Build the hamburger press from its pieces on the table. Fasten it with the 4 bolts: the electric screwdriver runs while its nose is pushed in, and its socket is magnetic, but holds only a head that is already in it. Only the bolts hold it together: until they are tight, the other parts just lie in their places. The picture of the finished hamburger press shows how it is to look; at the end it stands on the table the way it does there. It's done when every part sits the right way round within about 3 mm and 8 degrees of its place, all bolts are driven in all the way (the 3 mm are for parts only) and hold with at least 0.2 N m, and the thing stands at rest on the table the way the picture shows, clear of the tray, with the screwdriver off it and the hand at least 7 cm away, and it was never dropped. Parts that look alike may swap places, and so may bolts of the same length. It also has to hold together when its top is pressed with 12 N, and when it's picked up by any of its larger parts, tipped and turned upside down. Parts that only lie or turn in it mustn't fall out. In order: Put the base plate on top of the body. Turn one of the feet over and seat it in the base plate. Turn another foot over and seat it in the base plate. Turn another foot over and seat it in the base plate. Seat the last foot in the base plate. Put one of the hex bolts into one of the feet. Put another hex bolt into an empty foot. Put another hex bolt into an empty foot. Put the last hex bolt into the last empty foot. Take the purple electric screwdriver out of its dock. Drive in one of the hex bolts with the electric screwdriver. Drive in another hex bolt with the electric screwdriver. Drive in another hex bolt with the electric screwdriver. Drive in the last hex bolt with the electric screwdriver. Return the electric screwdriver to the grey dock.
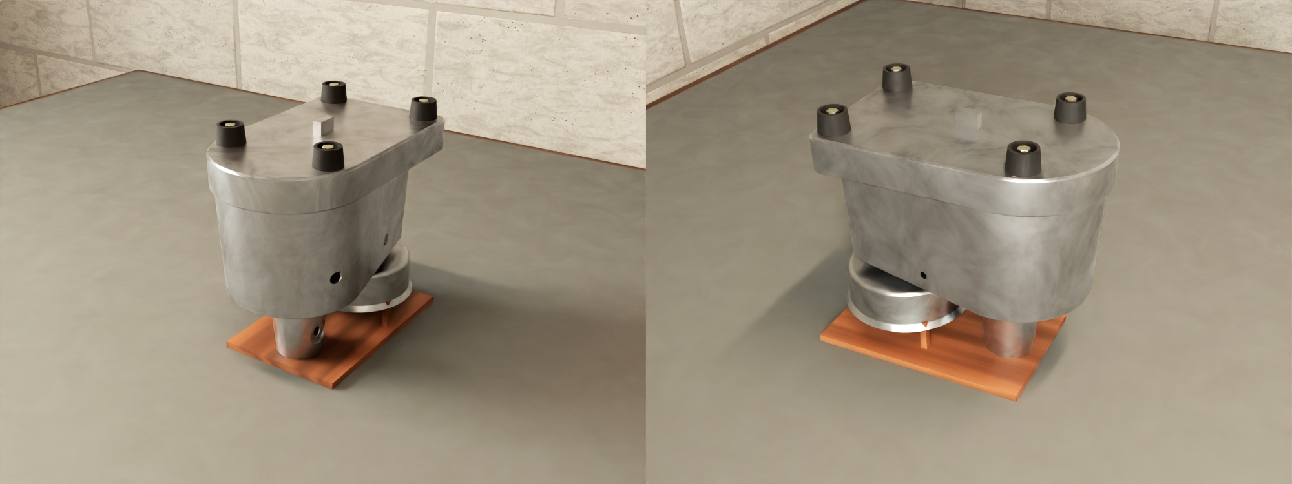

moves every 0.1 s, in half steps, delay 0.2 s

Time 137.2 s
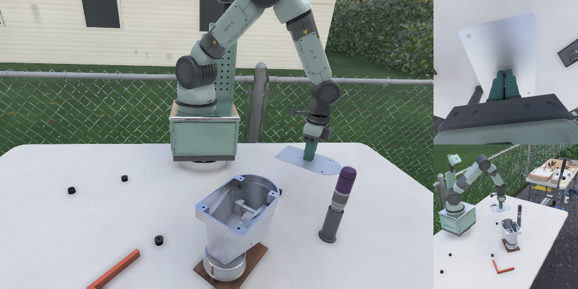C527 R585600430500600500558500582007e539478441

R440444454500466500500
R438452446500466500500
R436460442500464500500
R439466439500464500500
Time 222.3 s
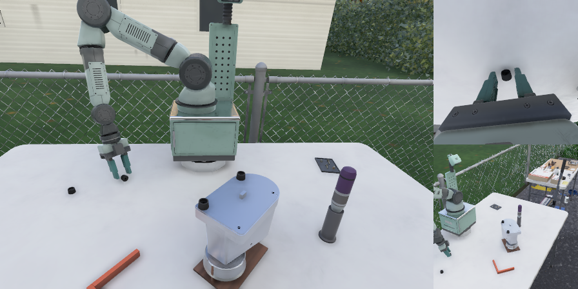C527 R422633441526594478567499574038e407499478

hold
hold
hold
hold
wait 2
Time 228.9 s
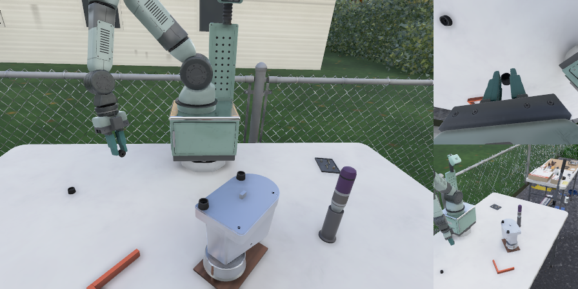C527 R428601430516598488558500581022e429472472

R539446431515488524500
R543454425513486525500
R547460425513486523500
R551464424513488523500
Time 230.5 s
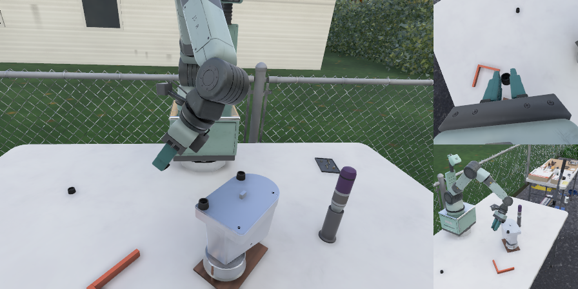C527 R478573367442581514523500597022e487473421

R576506440505484530500
R574508445505484530500
R573508448503484533500
R566510453501484532500
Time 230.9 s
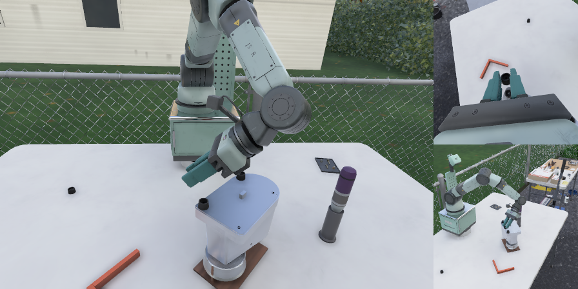C527 R495573354425565510513500599022e503488409

R563516456501484532500
R558522460501484532500
R554526461499486532500
R540530470498490524500
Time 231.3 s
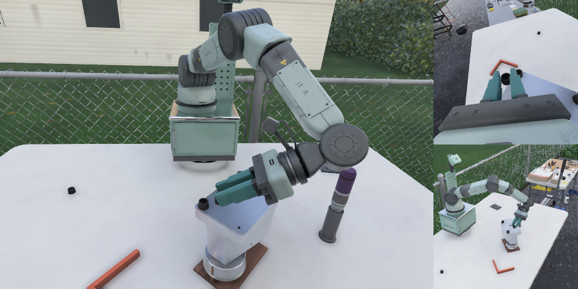C527 R510576344411546501501500600022e521507403

R525534482499492515500
R510530492
R503524497
R500516500
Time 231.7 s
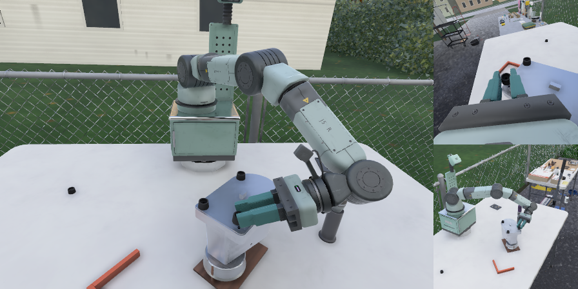C527 R518582339405531494494501600022e532527402

hold
hold
hold
hold
hold
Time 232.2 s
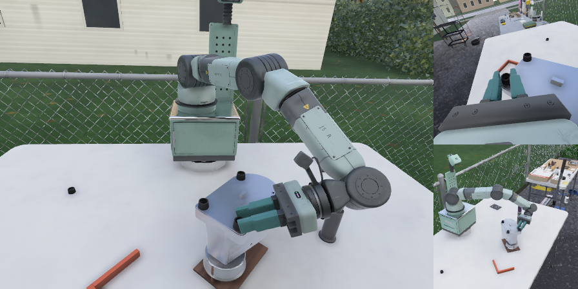C527 R518585339405531494494501600022e533530402

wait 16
R500502500
R500504500
R500506500
hold
R500504500
hold
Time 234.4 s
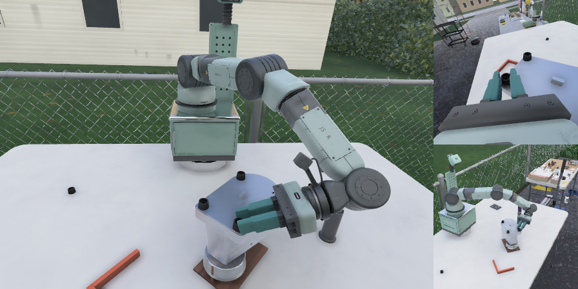C527 R518586339405531494494501600022e533530402

hold
hold
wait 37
R500502500500500500520
hold
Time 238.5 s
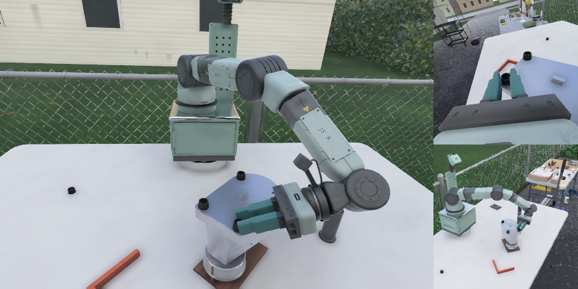C527 R518586339405531494494501600022e533531402

hold
hold
R500490500
R498472501
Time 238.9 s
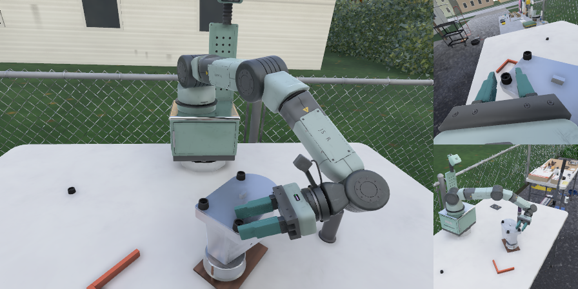C527 R518586339405531494494501600042e533531402

R487462505501500496500
R464464511500502487500e458422496
R439472518501504480500
R418482526501506474500
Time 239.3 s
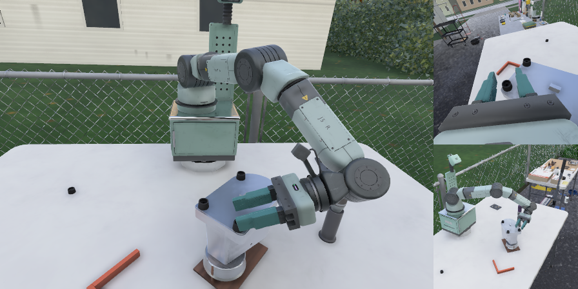C527 R516580340406533494494501600042e532525403

R409494531500506472500
R405502530500506472500
R405506530501506474500
R405510532502506476500
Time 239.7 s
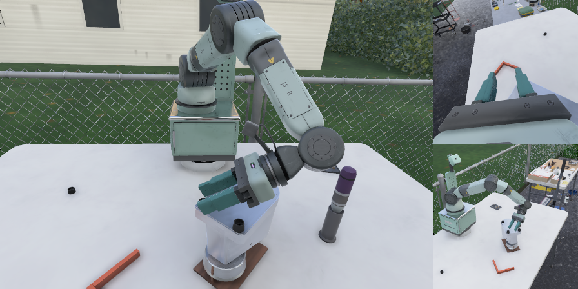C527 R498578345414550498498501600042e516503403

R409512535501504478500
R409512537501504478500
R408514540499506479500
R409518542499506481500e427464527
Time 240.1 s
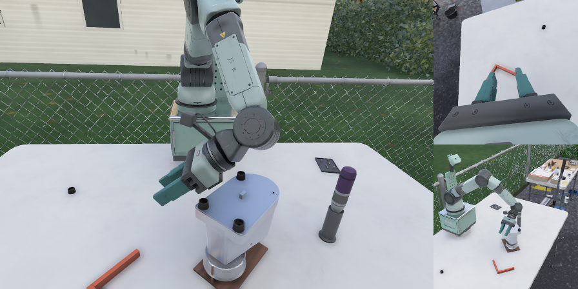C527 R477580353424565501502501600042e499489407

R408522546499504481500
R415524546499502481500
R415522548499504481500
R417522547499504481500
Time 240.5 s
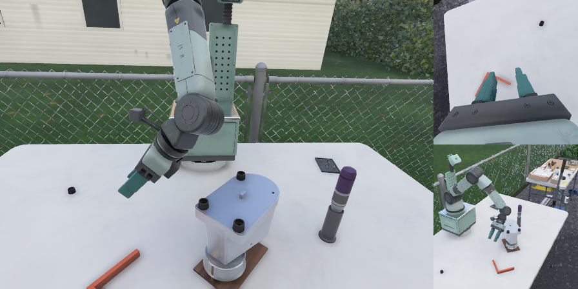C527 R457584362434575503505501600042e484481413

R419524547500504483500
R418526549498504484500
R419530553498504482500
R419532559498504482500
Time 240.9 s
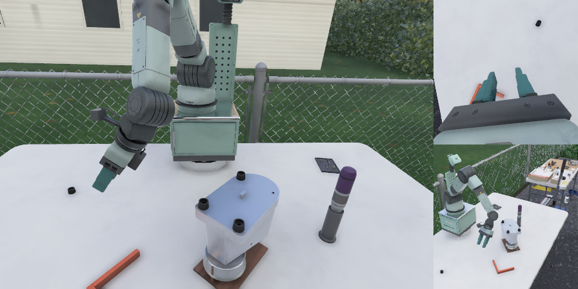C527 R438590373445584504508500600042e471476419

R422532560498504482500
R426530559498504482500
R427534563499504481500
R427538567499504481500
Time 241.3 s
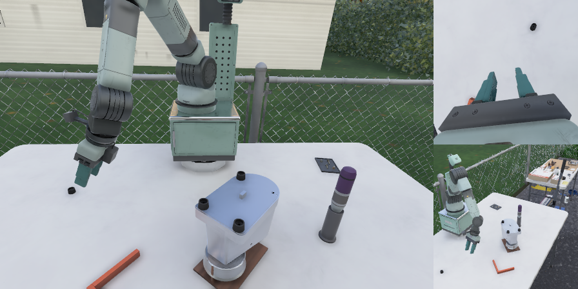C527 R421597386458591504512501599042e458475426

R428540567497504480500
R430542566497504480500
R434544564497504480500
R437548561496504478500
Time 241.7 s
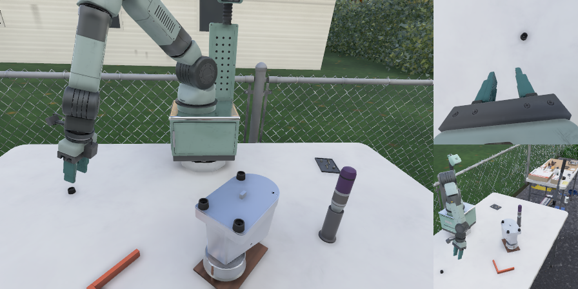C527 R405605400472596504515500599042e442478434

R439554561496504476500
R447560558495506474500
R455564551496506478500
R469560531497502486500
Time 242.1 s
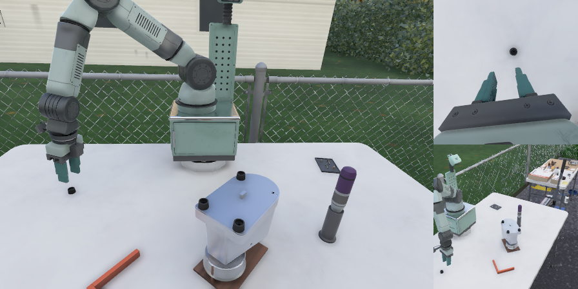C527 R391617414490599502518500598042e422488448

R481552518497500492500e463552526
R492538507499500496500
R497522503
R500510500
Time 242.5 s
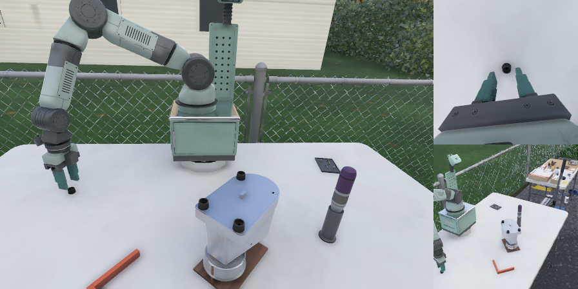C527 R385629420500600500520500598042e408502460

hold
hold
hold
hold
hold
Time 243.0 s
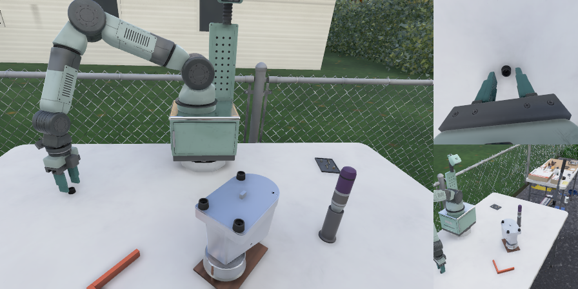C527 R385631420500600500520500598042e407504459

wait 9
R498508501
R499520503
R499526503
R501522502
R501514502
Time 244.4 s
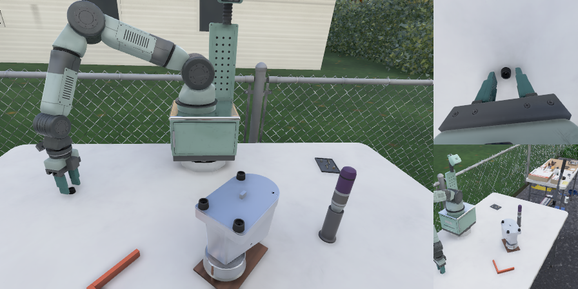C527 R385634421500600500520500598042e406506459

hold
hold
R500500500500500500460
R500500500500500500460
R500500500500500500460
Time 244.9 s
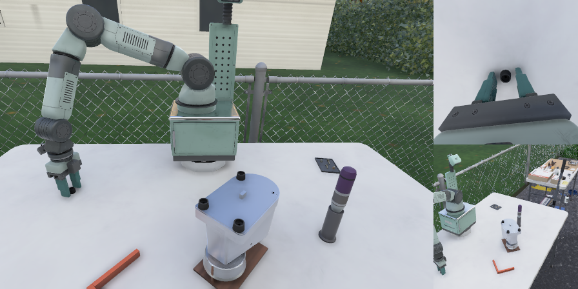C527 R385637421500600500520500598042e406508458

R500500500500500500463
hold
hold
hold
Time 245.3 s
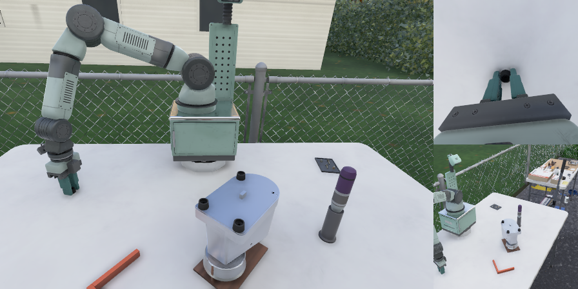C527 R385637421500600500520500598022e406508458

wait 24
R504486499
R511470496
R534456488
R560448478
R577446472
R585448469
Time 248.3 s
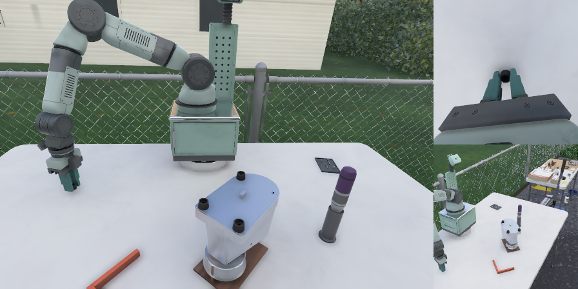C527 R388631420500600500520500598022e408503458

R587450470
R591448469
R589450470
R588454468
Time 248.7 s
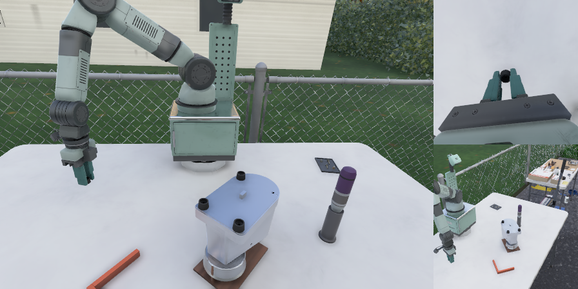C527 R407619413500600500520500598022e420489451

R590456467
R593458470
R595458470
R595458468
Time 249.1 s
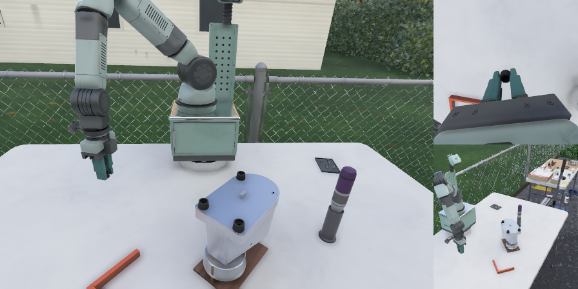C527 R426608406500600500520500598022e433478445

R593458468
R597460469
R597462467
R595464468
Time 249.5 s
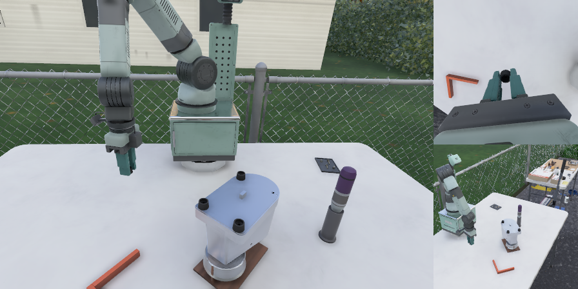C527 R447599399500600500520500598022e446470442

R595468468
R598468466e542490487
R598468466
R593470468
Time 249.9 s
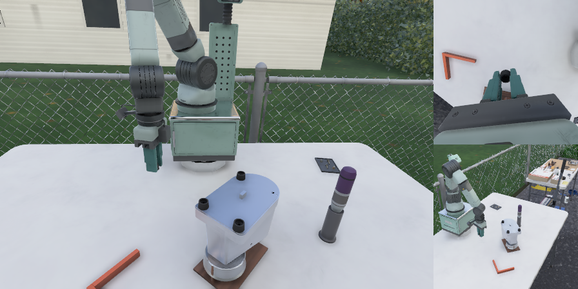C527 R469591392500600500520500598022e458466439

R598472464
R600474464
R600474466
R599474468
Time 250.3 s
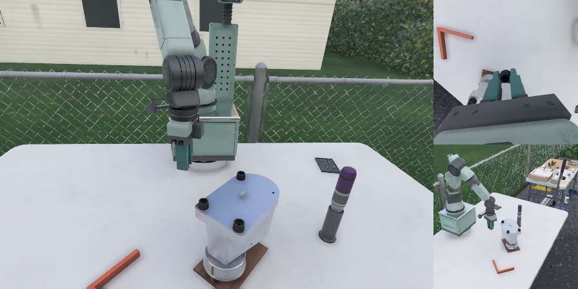C527 R490584385500600500520500598022e468465435

R597478469
R601482467
R600488466
R598496464498500501500e544530458
